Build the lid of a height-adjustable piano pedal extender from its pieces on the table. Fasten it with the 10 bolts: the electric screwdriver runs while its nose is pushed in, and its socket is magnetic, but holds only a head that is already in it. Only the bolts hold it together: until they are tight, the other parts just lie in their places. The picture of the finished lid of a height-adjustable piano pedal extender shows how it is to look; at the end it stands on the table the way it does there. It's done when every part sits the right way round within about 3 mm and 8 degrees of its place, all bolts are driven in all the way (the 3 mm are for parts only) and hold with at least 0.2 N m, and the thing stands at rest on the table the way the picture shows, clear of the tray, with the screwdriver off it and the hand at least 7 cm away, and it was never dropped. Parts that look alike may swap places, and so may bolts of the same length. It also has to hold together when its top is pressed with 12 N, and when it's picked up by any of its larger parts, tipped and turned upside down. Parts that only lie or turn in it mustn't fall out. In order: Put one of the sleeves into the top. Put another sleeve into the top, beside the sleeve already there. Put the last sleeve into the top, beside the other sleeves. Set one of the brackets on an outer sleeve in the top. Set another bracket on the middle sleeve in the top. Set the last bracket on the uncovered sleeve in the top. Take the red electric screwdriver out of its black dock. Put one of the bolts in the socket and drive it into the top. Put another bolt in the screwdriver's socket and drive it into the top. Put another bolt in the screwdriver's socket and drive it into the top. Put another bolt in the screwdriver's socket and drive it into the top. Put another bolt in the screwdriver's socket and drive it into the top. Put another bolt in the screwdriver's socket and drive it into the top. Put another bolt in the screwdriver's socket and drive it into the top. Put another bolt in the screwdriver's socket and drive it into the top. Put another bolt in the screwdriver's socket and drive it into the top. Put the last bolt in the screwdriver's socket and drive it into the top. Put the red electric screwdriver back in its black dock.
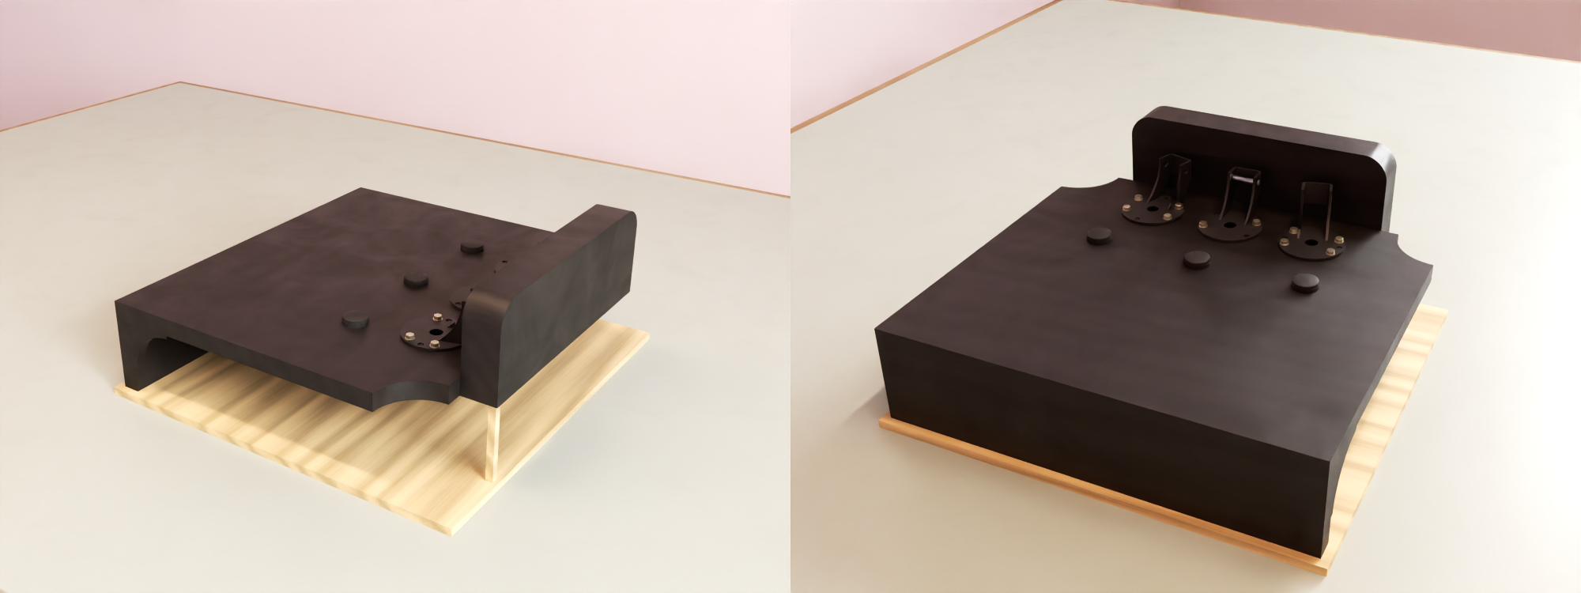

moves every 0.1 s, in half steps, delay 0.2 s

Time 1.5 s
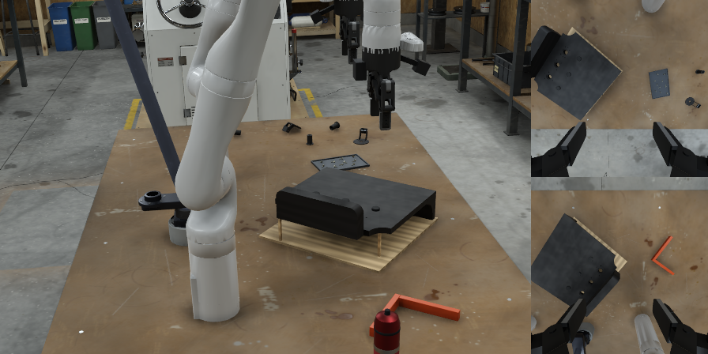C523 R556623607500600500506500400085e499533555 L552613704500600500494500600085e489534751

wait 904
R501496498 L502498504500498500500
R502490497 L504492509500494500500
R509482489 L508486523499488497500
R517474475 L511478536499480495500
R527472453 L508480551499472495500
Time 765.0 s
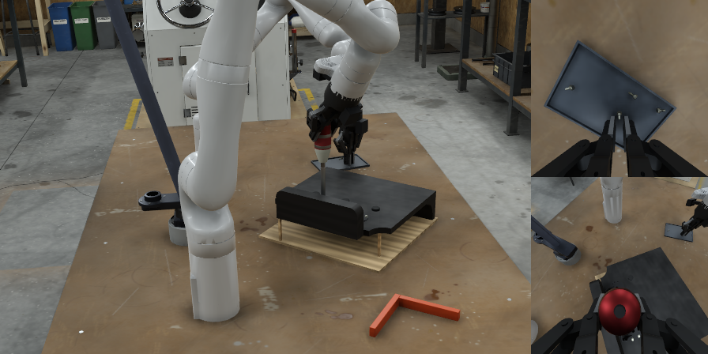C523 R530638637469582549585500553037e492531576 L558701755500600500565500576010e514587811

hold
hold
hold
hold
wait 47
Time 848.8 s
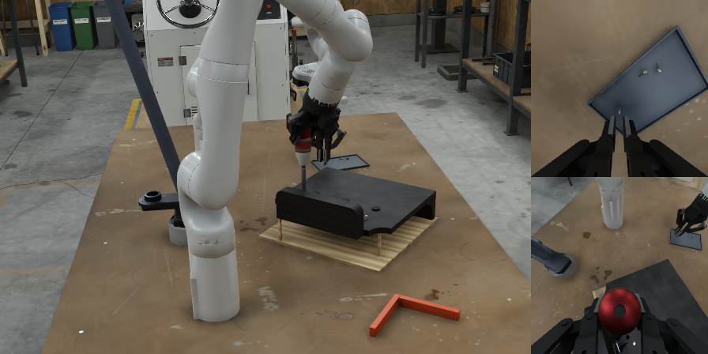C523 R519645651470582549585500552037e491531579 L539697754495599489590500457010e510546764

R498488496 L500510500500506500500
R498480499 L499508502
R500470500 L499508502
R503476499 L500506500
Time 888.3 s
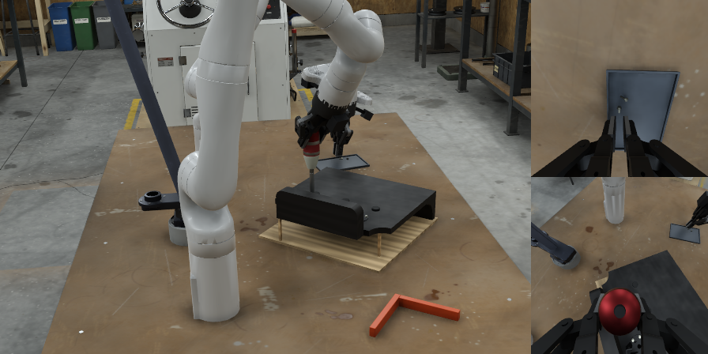C523 R523643642469582549585500553037e491531577 L550697764489599496530500405010e514554777

hold
R500506500
hold
hold
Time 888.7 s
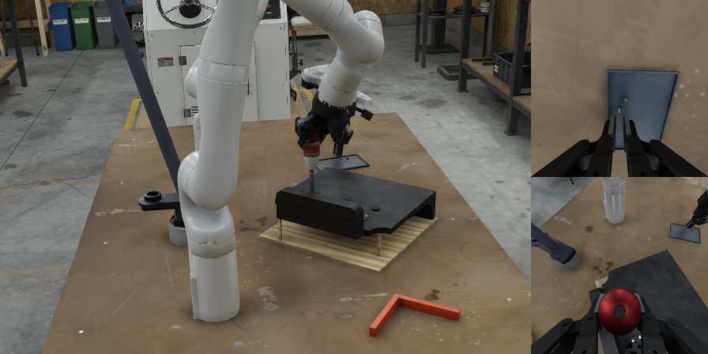C523 R523644642469582549585500553037e491531577 L550697764489599496530500405010e514554777

hold
hold
hold
R500508500
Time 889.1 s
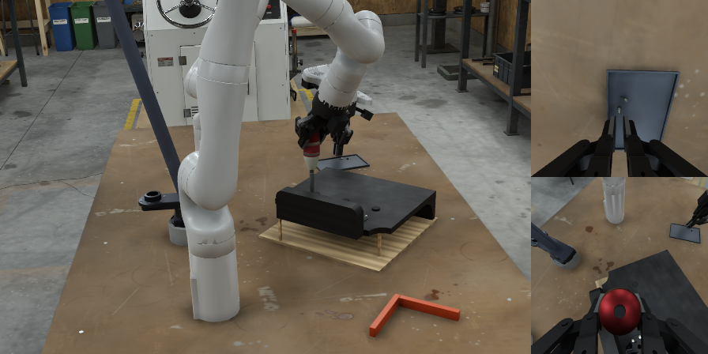C523 R524644642469582548585501553037e491531577 L550697764489599496530500405010e514554777

hold
hold
hold
hold
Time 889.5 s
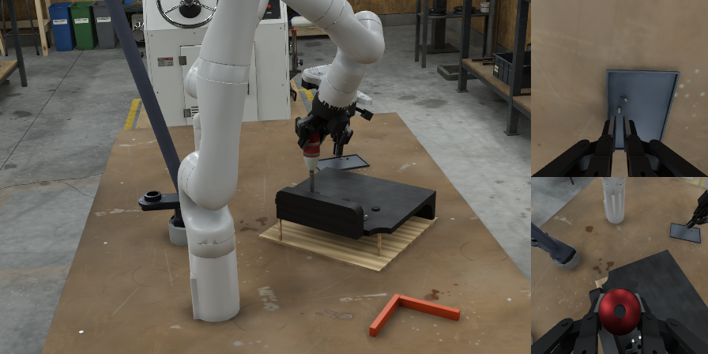C523 R524644642469582548585501553037e491531577 L550697764489599496530500405010e514554777

R499508502
hold
R500506500
hold
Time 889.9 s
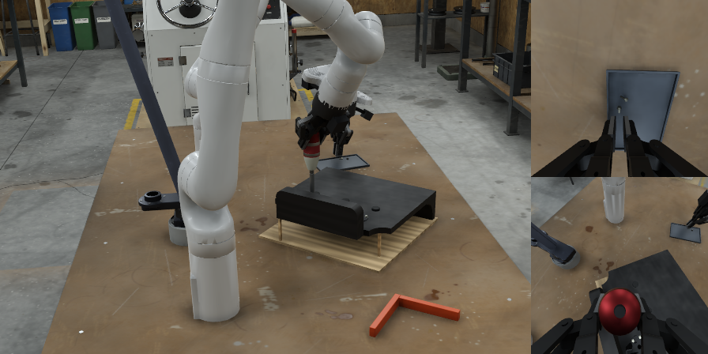C523 R524644642469582548585501553037e491531577 L550697764489599496530500405010e514554777

hold
hold
R498508499
hold
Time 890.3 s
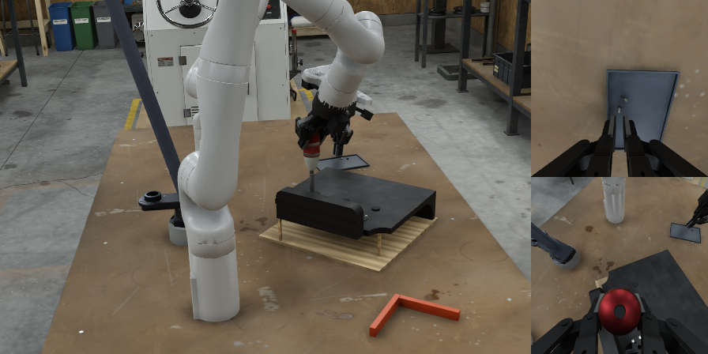C523 R524644642469582548585501553037e491531577 L550697764489599496530500405010e514554777

R501508498
hold
hold
R500506500
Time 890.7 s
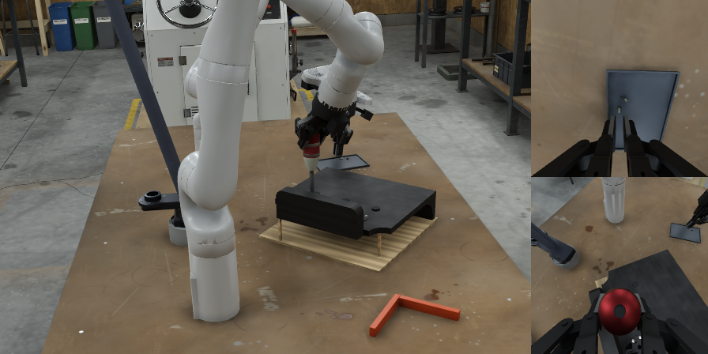C523 R523644642469582548585500553037e491531577 L550697764489599496530500405010e514554777

hold
hold
hold
R500508500
